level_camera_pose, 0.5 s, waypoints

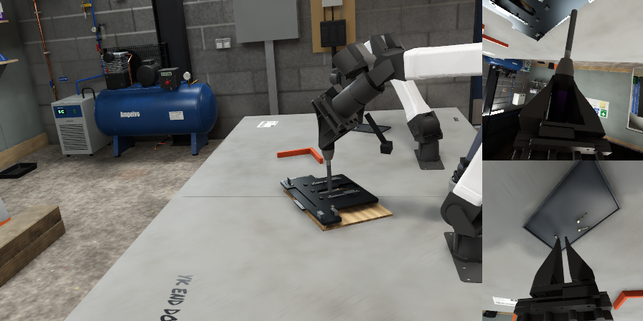R 437 501 1848, 2 100 0, 26 0 -97, 10. L 170 337 1063, -59 62 51, -66 -1 -75, 30. Camera 540, -3 32 95, 100 10 0
R609625712502600500526500403010 L543584516441562551434499425030

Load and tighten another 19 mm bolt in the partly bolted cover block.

R605628715500600500565500424010 L543584516441562551434499425019
